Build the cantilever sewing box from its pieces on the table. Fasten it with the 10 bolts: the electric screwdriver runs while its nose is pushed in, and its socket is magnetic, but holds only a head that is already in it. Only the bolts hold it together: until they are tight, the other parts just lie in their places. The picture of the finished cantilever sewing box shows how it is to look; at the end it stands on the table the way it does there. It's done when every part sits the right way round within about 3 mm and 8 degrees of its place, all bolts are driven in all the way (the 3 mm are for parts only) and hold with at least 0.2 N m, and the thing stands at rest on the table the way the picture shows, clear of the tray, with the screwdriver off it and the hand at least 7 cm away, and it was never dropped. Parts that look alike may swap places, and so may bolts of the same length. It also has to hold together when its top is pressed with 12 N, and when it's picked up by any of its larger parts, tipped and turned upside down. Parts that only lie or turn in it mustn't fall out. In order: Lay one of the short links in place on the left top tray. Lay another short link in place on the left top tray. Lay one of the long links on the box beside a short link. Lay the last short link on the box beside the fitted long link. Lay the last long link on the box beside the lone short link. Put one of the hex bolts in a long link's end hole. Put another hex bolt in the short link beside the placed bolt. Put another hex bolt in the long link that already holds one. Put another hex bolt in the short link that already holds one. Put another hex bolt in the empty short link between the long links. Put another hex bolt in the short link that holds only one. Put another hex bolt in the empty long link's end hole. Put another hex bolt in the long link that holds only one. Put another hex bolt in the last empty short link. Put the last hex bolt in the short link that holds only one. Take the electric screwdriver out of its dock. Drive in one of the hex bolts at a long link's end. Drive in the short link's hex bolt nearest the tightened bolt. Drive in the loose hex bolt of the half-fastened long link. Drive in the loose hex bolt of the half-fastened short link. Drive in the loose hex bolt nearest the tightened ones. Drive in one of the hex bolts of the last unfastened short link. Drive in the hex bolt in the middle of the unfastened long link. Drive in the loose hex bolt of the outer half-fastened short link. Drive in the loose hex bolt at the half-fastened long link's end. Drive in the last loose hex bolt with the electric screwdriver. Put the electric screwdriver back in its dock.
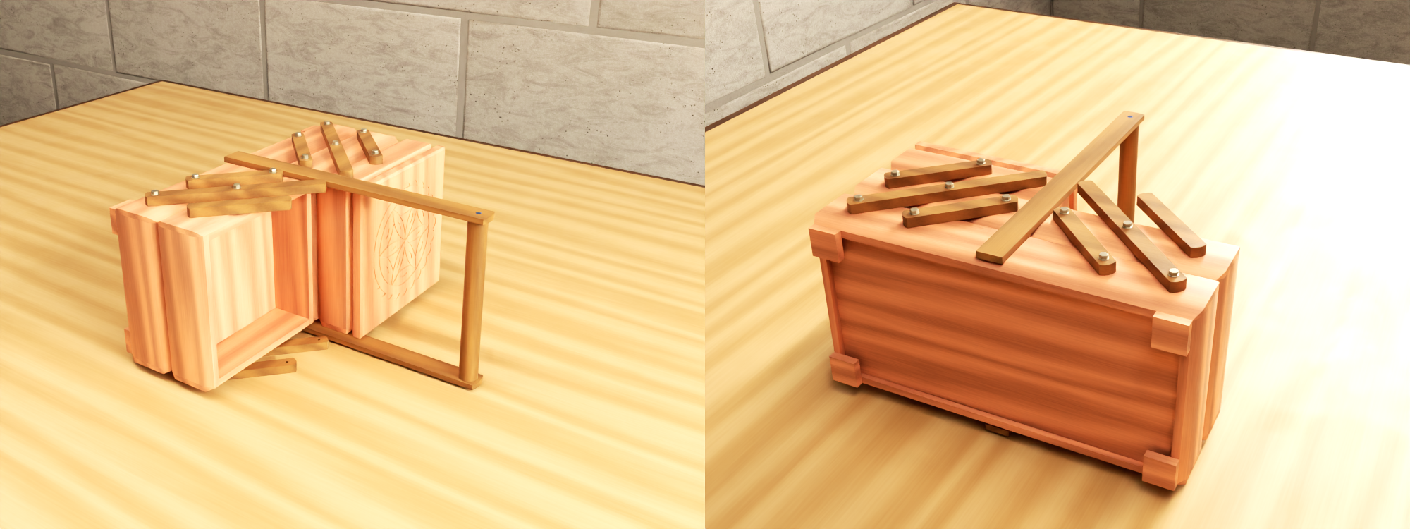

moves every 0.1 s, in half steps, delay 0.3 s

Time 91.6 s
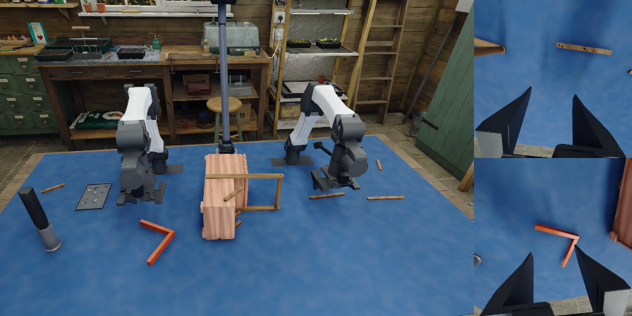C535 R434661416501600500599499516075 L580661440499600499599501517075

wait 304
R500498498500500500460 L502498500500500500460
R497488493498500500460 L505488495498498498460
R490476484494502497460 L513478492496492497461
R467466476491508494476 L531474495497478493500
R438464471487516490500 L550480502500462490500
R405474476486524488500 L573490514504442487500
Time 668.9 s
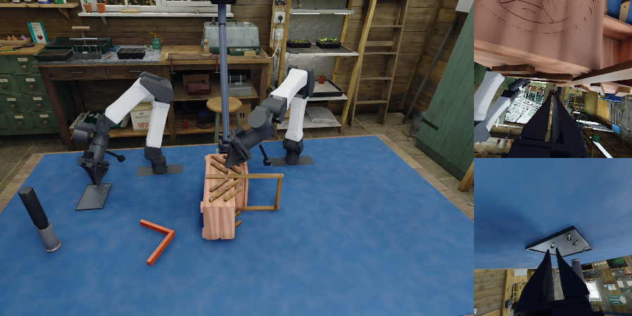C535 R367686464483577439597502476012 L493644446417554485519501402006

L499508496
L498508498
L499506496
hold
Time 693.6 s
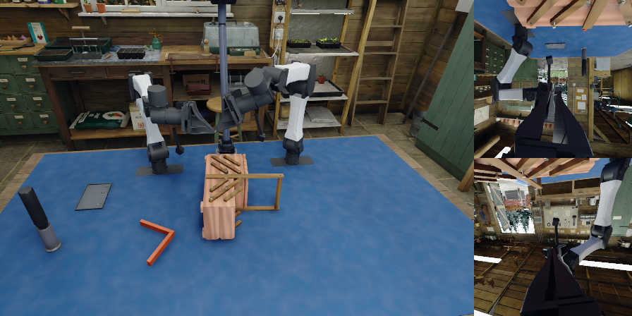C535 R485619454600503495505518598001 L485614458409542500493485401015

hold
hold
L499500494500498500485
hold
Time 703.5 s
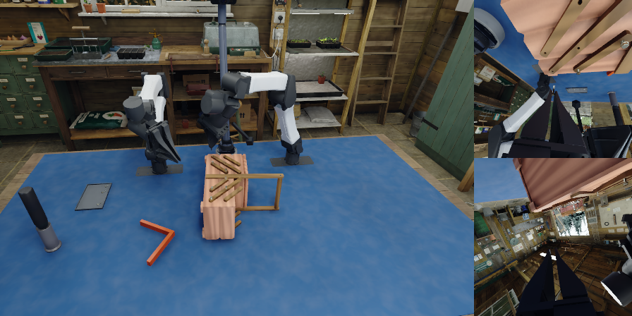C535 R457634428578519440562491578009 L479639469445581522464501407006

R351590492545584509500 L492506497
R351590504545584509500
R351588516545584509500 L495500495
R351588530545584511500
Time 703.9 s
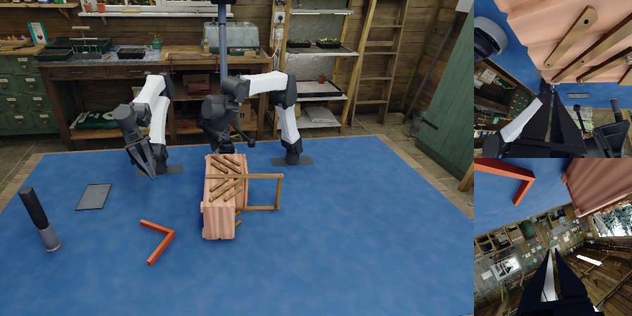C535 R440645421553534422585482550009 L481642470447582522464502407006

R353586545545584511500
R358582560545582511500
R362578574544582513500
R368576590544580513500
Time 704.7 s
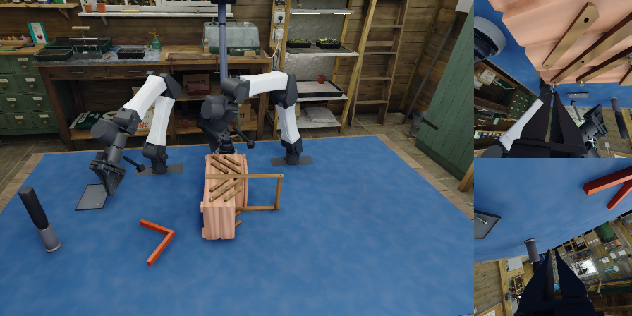C535 R397668428482568429593488465009 L480643470447582522464501407006

R448554542517532509500 L502504500
R466544519
R477530502
R483518495
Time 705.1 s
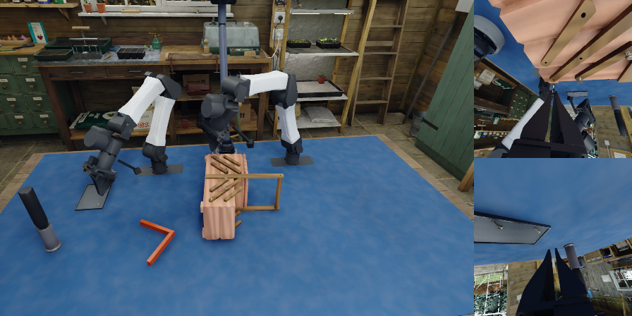C535 R384677439461577449579500439009 L480642470446581521464500407006

R485512493
R485508493
R489508494
hold
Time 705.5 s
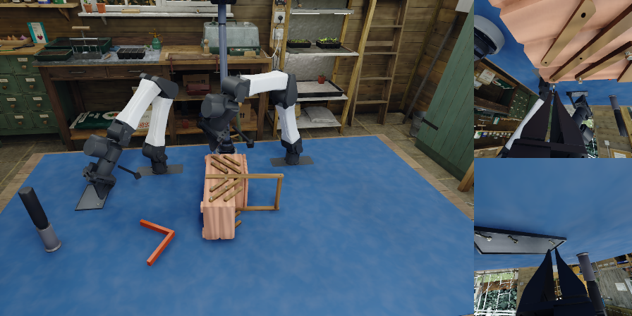C535 R380684444456580459573506432009 L480642470446581521464500407006

hold
hold
hold
hold
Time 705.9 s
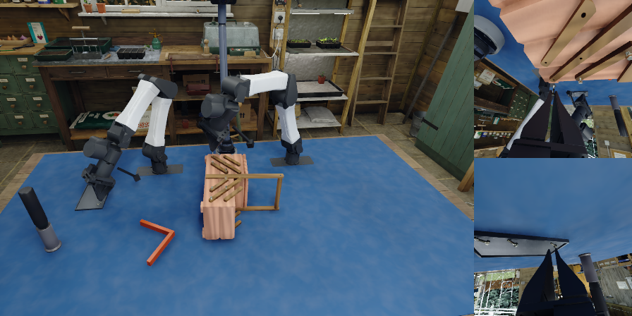C535 R379686444455579459572506431009 L480642470446581521464500407006

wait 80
R496502497 L504504501
R494508497 L504504503
R494512497 L504508503
R492514497 L502510502
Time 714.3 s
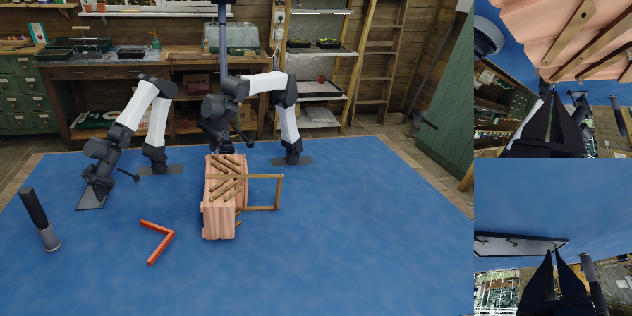C535 R378686443454578458572505431009 L480642470446582521464500407006

R493510495 L502510500
R493508495 L498508498
L497504495
L497504493
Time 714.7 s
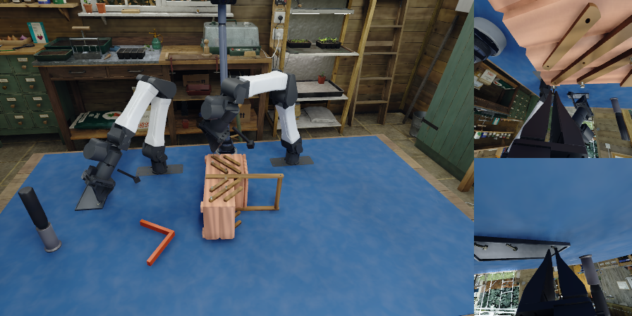C535 R378688444454579459572506431009 L480643471447582522464502407006

L497504493
R496500497498498502491 L499506496
L497508495
L497510495
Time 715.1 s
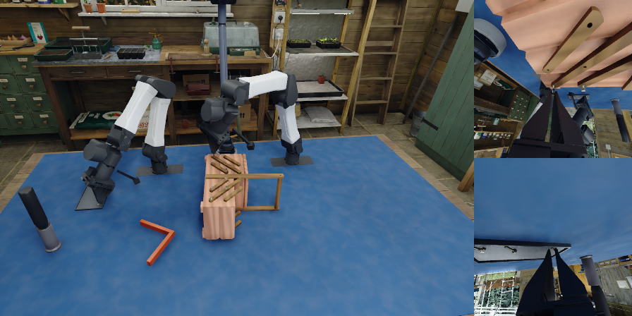C535 R378689443454578458572506431009 L480645471447582522464502407006

L497510495
hold
hold
hold
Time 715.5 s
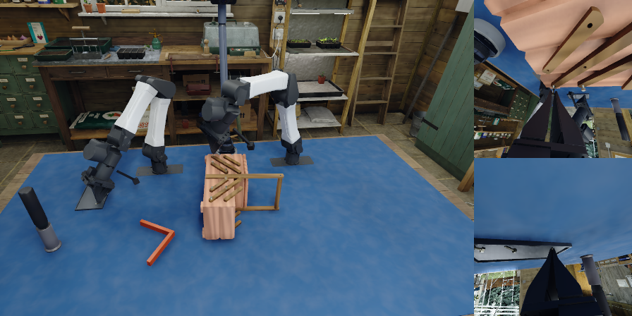C535 R377689443453578458572506431001 L480645471447582522464501407006

hold
hold
hold
hold
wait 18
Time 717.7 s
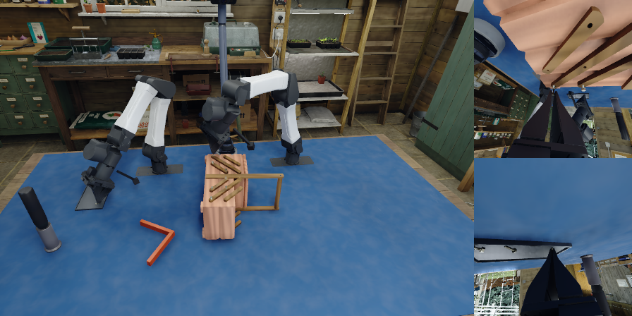C535 R377689443453578458572506431001 L480645471446582521463501407006

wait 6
L499502496
L499494496
L499490496
L499490496
hold
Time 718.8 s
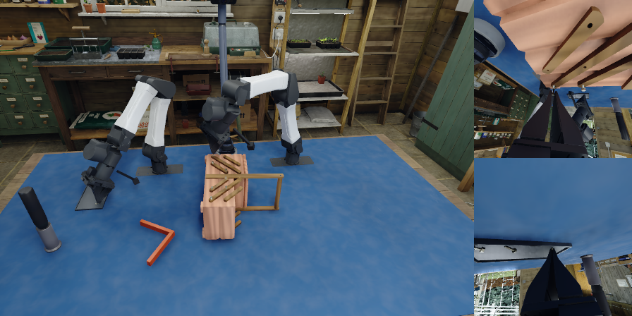C535 R377689443453578458572505431001 L480645471446582521463501407006

L504504501
L504508501
L504512501
L504514501
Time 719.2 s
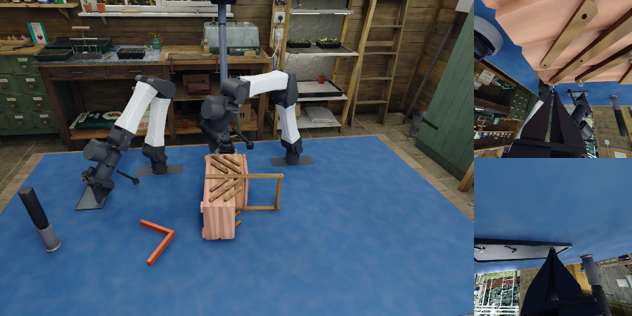C535 R377689443453578458572506431001 L479643470445581521464499407006

hold
L501510496
L499510496
L499512496
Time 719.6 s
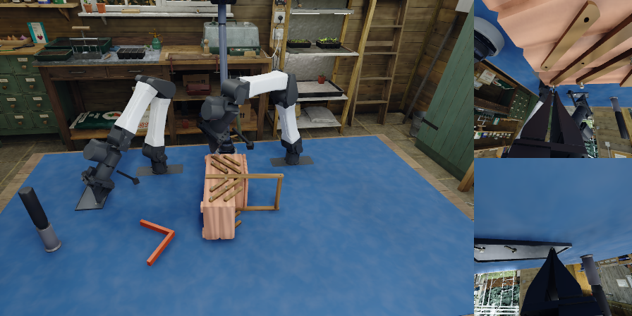C535 R377689443453578458572506431001 L480644470446582521464500407006

hold
L499512496
L499512496
hold
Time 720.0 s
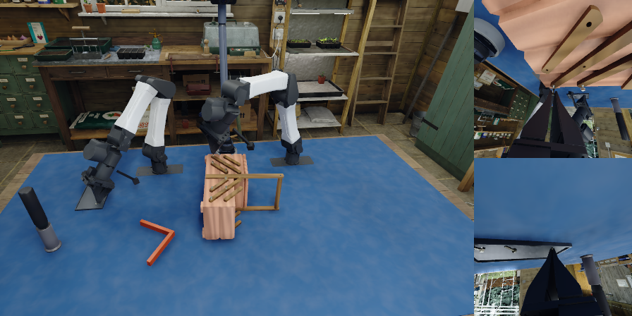C535 R377689443453578458572506431001 L480645471447582522464501407006

hold
hold
hold
hold
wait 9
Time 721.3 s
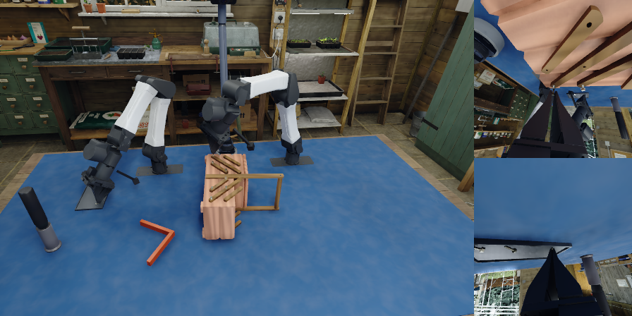C535 R377689443453578458572505431001 L480645471446581521464500407006

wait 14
L501504496
L501496496
L501492494
L501490496
hold
L506502501
L506508503
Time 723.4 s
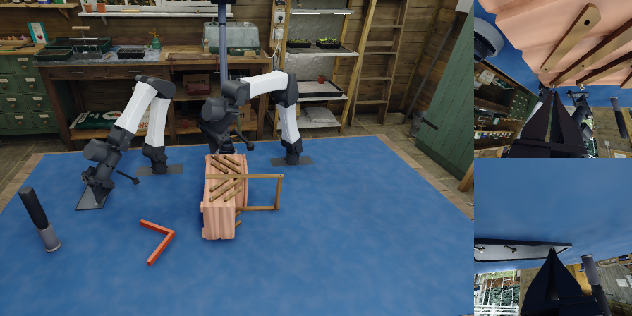C535 R377689443453578458572505431001 L480644470446581521464500407006

L504510501
L504512501
L502510498
L502512498
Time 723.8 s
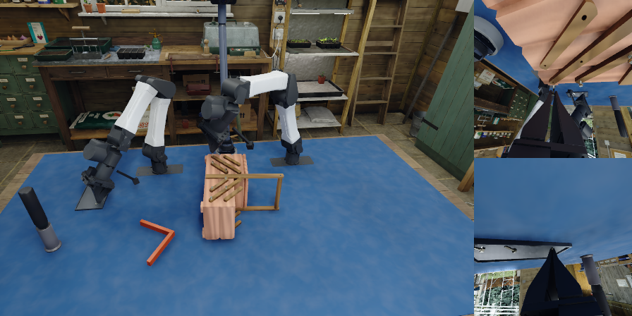C535 R377689443453578458572506431001 L479643470446581521464500407006

L501510496
L499512496
L499514496
hold
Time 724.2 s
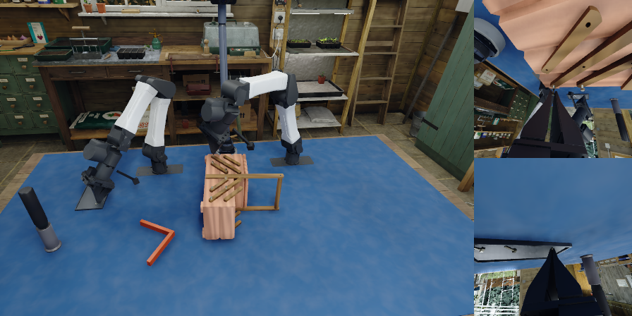C535 R377689443453578457572506431001 L480645470447582522464501407006

hold
hold
hold
hold
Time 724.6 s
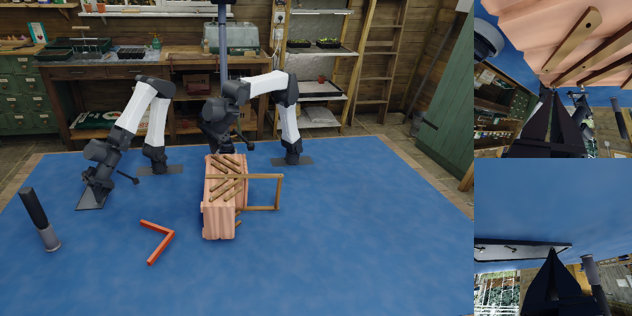C535 R377689443453578458572506431001 L480645470446581521464500407006

hold
hold
hold
hold
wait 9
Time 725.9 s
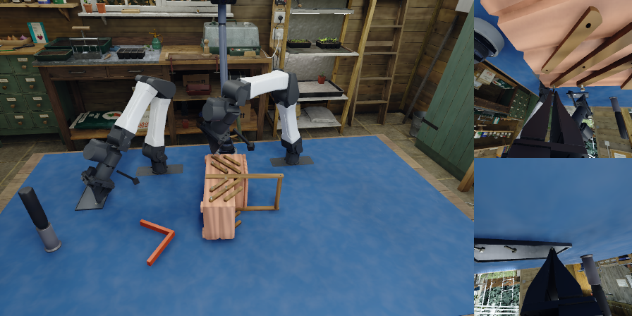C535 R377689443453578457572506431001 L480645470446581521464500407006

hold
hold
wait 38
L501514496
L501516496
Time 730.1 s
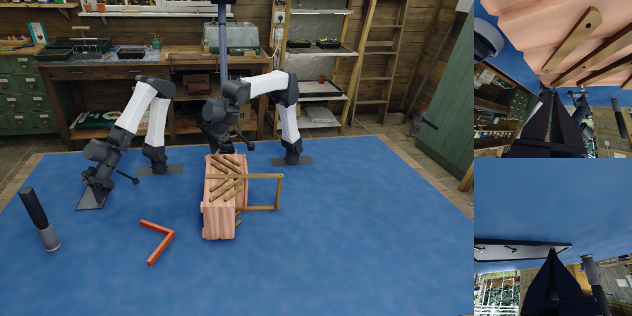C535 R377689443453578457572505431001 L480645470446581521464500407006

hold
L501518494
hold
hold
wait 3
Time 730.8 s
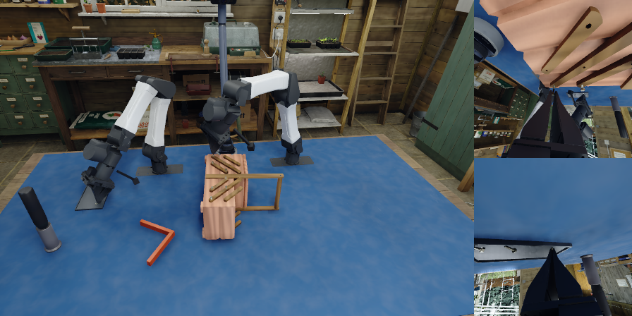C535 R377689443453578457572505431001 L480645470445581521464500407006

hold
hold
hold
hold
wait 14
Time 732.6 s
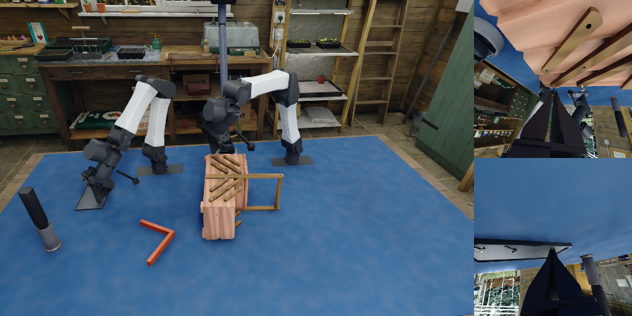C535 R377689443453578457572505431001 L480645470445581521464500407006

hold
hold
hold
hold
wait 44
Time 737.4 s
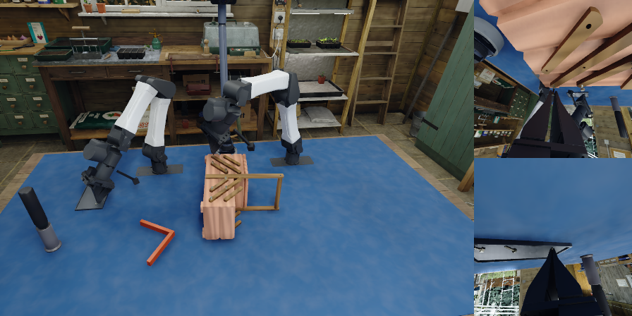C535 R377689443453578457572505431001 L480645470445581521464500407006

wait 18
L501512496
L498502498
L498494498
L500490498
L500488500
L502498500
hold
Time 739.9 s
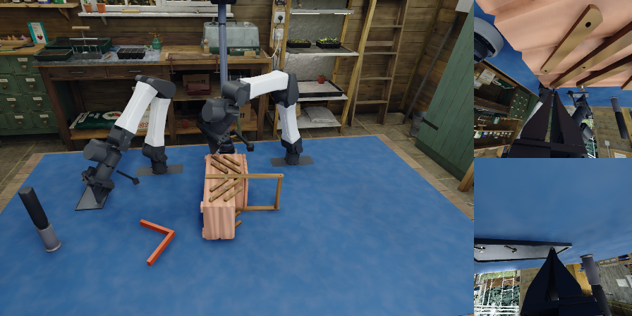C535 R377689443453578457572505431001 L480645470446581521464500407006

L506508501
L504510501
L504512501
L502512498
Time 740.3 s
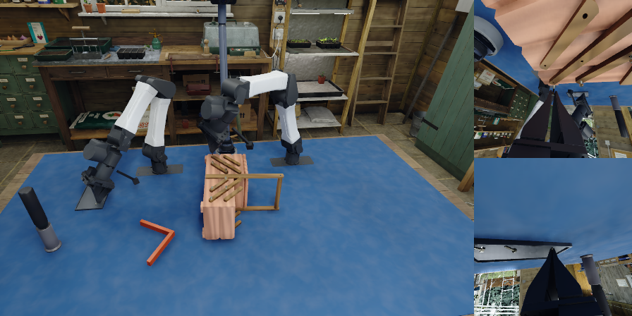C535 R377689443453578457572505431001 L479644470446581521463499407006

L500510498
L499508496
L498508498
L499508496
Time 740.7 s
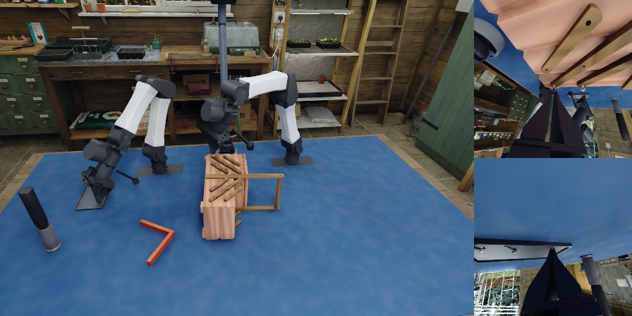C535 R377689443453578457572505431001 L480645470447582522463501407006

hold
hold
hold
L498498498
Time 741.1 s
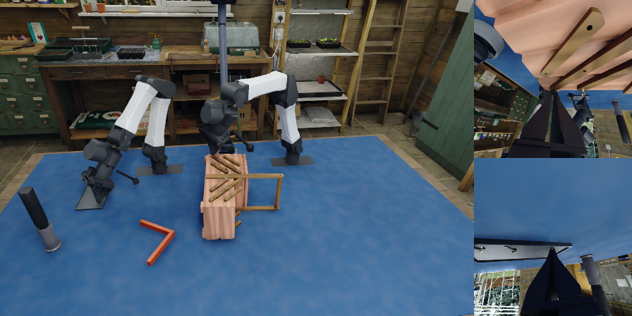C535 R377689443453578457572505431001 L480647470447582522464501407006

hold
hold
hold
hold
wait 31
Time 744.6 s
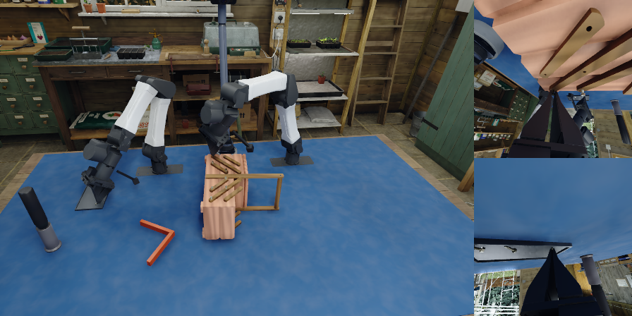C535 R377689443453578457572505431001 L480647470447582522464501407006

hold
hold
hold
hold
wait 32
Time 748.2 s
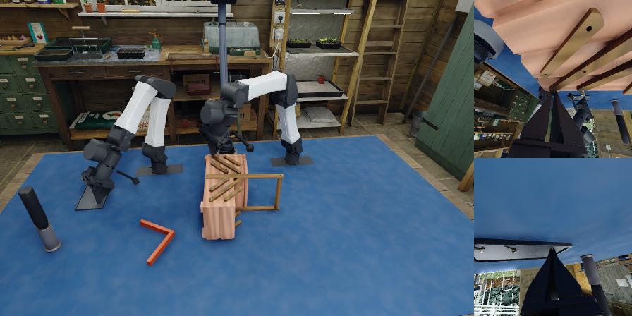C535 R377689443453578457572505431001 L480647470447582522464501407006

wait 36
R502498498 L498498498498500502514
R502482498 L498498498498500502507
R505462495
R515438482496490499500 L498496498
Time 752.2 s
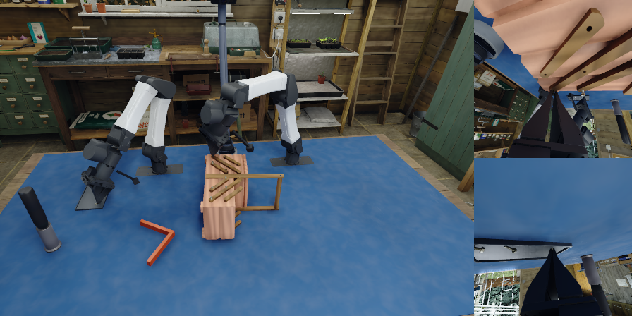C535 R377689443453578457572505431001 L480647470447582522464501407006

R530426466490480496500 L498492498
R554428442483464495500 L500486498
R576432419475450492500 L503478496
R601438407469438491500 L507470497
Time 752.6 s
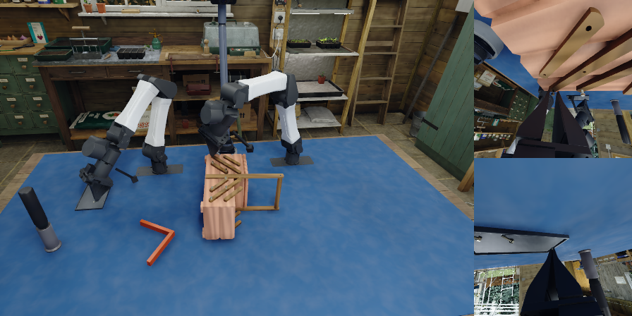C535 R377685442453576456573505431001 L480647470447582522464501407013

R616438402463432490500 L508464499500500498505
R629436406461428491500 L510460504504500499500
R637430409457428493500 L513452504506498503497
R642424416455426492500 L518438491506490515500
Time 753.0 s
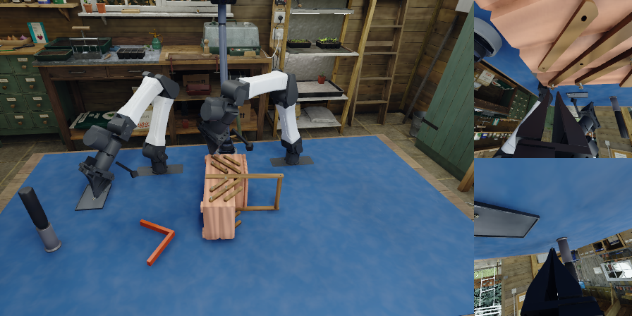C535 R385673431463570439584498446001 L479644469445581520464499407013

R646418427455426492500 L524420476505482533500
R650414442455426492500 L535402461502476549500
R652408454454424494500 L542388454498472562500
R653404469454424494500 L544384455493474570500
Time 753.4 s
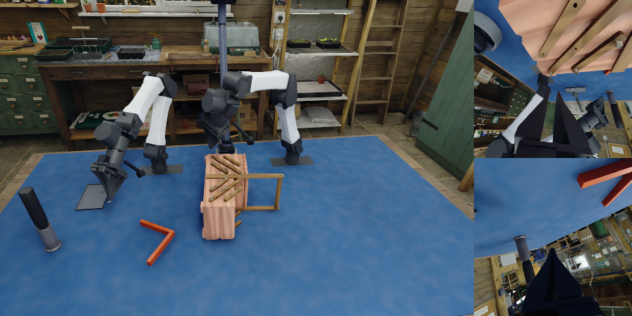C535 R404665419490559420597487479001 L480637468443580518465497406015

R653402483454424494500 L544380457488478573500
R653400497454424494500 L538386466484484570500
R652400511455424492500 L527396474482490562500
R650400527453424492500 L499424484482496548500
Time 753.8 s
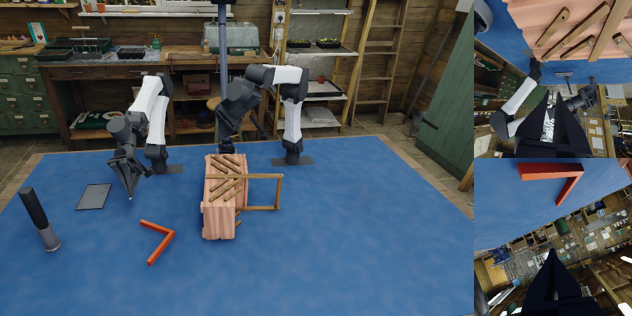C535 R425655412522543412597483516001 L489624461425566508481491402015

R647402543453424492500 L473452490486500534500
R642402560452424494500 L459476491
R636402573452424494500 L462488488494500513500
R626404584450424494500 L474490484
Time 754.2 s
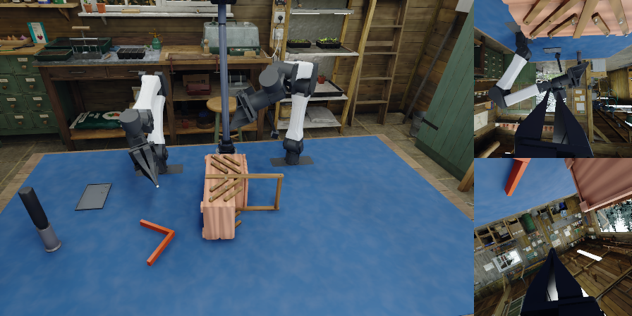C535 R447643413553526419585486552001 L496611457410543496495481402015

R616408594451424492500 L485492481
R606414607451424492500 L493498481
R595416613451426492500 L497498483
R581424613453430492500
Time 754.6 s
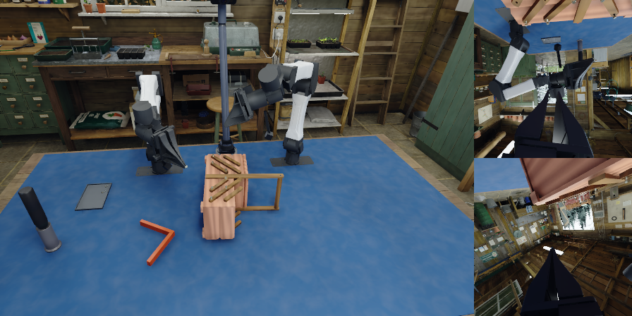C535 R467631422580509440560497580001 L492609457406535496496477403015

R564436606457438493500 L497496491
R548450591463448494500
R534464577470458495500
R523478555477470494500
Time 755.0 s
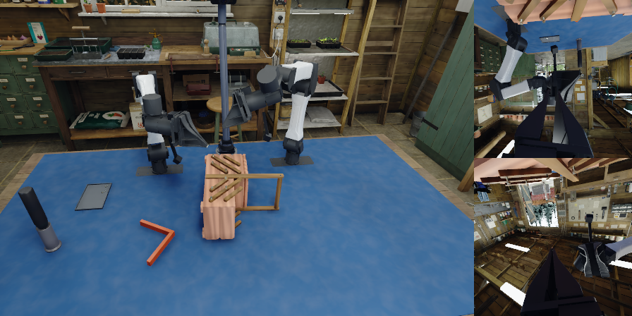C535 R482620437596497471529513595001 L491609455406535495497477403015

R514488535
hold
R503496509
hold
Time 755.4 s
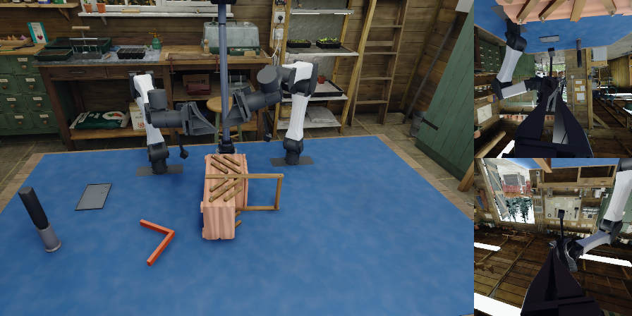C535 R488615448599492494508525596001 L491609454406535495497477403015

R499496504494498499500
hold
hold
hold
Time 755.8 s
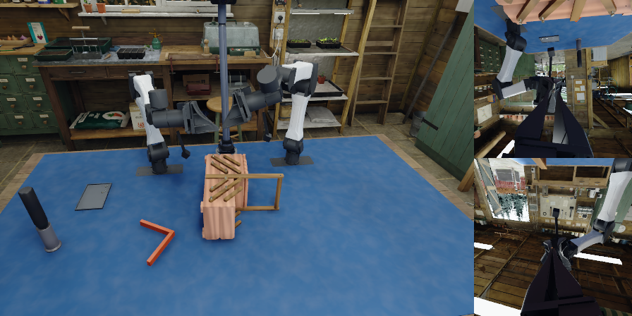C535 R489615450600491498505528596001 L491609454406535495497477403015

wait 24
L492498497
L486502498
L483502495
L483504495
L485502491500498500500
L489502492
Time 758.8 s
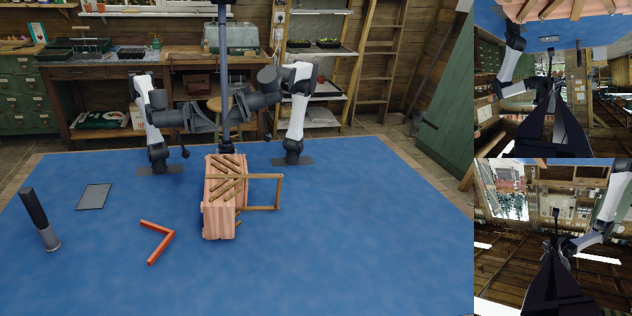C535 R489614450600490498505529596001 L490609455406534495496477403015

hold
hold
hold
L497498495500498500485
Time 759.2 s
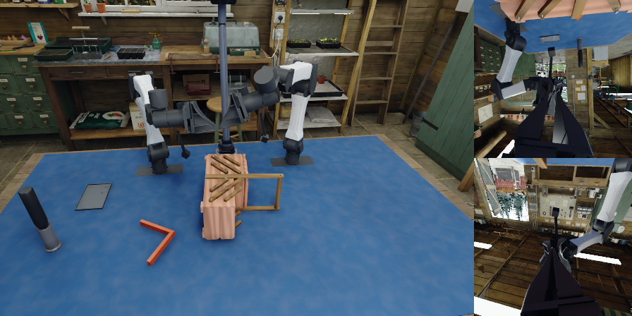C535 R489614450600490498505529596001 L488610455406534496496477403015

hold
hold
hold
L499498496498498502500
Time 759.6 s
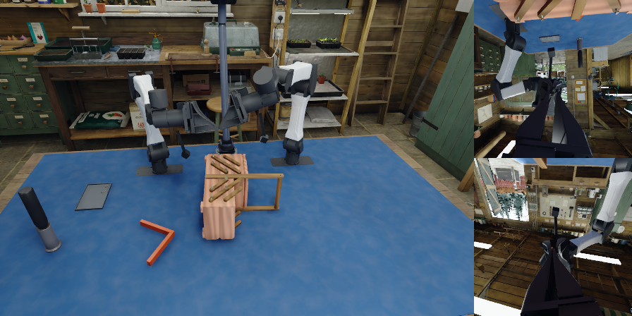C535 R489614450600490498505529596001 L488610455406535496496477403013

hold
hold
hold
hold
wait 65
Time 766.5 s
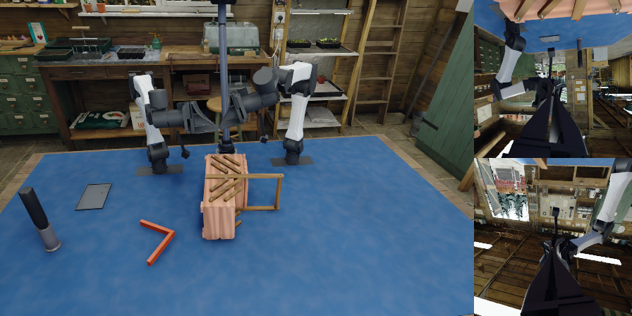C535 R489614450600491498505529596001 L488610455406534496496477403006

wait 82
R502498502498498500515
R502498502498498500508
hold
hold
R500496502
hold
R496498501
